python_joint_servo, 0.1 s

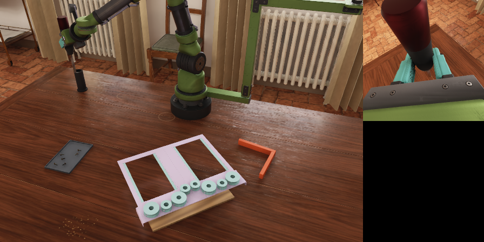R joints 20 12 -44 113 -80 48 -89, 100 -473 1029, -38 -77 -51, -90 44 0, 38. Camera 1028 359 1478, -76 -30 -58, -35 93 -1
arm.servo_j([0.348, 0.210, -0.762, 1.965, -1.402, 0.836, -1.545])
arm.gripper.move(0.038)

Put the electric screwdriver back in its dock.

arm.servo_j([0.475, 0.308, -0.781, 1.861, -1.280, 0.807, -1.600])
arm.gripper.move(0.000)
